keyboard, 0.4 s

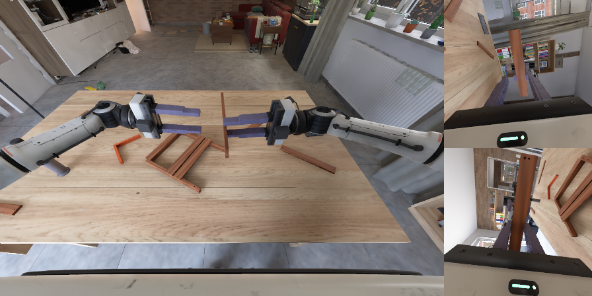R 16 283 311, -100 6 -5, 6 100 1, 35. L -75 287 343, 100 6 -4, 6 -100 -2, 55. Base. Head 0 50. Camera 579, 0 77 64, 100 0 0

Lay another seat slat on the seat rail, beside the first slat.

R> a7 r3 w7 k1 e2 j3 x34 L> a2 r9 w3 q2 l3 x3
